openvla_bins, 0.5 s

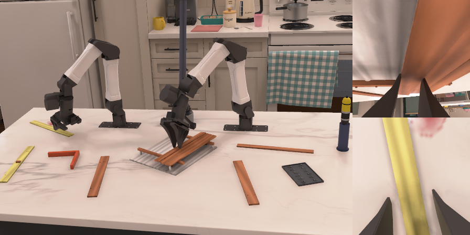R -550 40 2211, -17 78 60, 63 -38 67, 52. L 5 113 1899, -24 94 -25, 76 2 -65, 26. Camera 1634, -6 -92 -38

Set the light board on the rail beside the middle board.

128 128 128 128 128 128 178 128 128 128 128 129 127 138
